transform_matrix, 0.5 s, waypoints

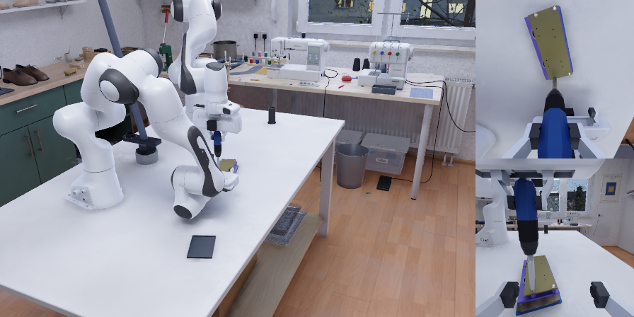R 441 -124 856, 0 99 14, 100 0 -1, 80. L 400 -59 954, -1 -1 -100, 100 0 -1, 28. Camera 1158 -1452 1587, -40 82 -42, 90 42 -2
right matrix: 0.006 1.000 -0.002 0.441 -0.140 0.003 0.990 -0.124 0.990 -0.006 0.140 0.856; gripper: 0.080
left matrix: -0.001 1.000 -0.008 0.400 1.000 0.001 -0.014 -0.059 -0.014 -0.008 -1.000 0.954; gripper: 0.028

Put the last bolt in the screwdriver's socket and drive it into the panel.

right matrix: 0.006 1.000 -0.002 0.441 -0.142 0.003 0.990 -0.124 0.990 -0.006 0.142 0.857
left matrix: 0.000 1.000 -0.008 0.400 1.000 0.000 -0.016 -0.059 -0.016 -0.008 -1.000 0.950; gripper: 0.000
